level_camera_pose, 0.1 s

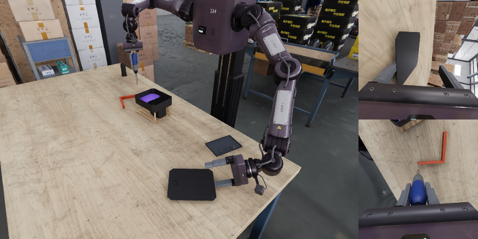R -274 402 1247, 0 100 0, -91 0 -42, 30. L 125 575 499, -95 31 3, -31 -95 0, 96. Base. Camera 1394, 1 55 83, 100 -1 0
R431600562500600500409500458030 L531644375405531503469405500096 B500500500

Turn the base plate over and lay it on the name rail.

R431600562500600500409500458000 L530643375405531503469405500096
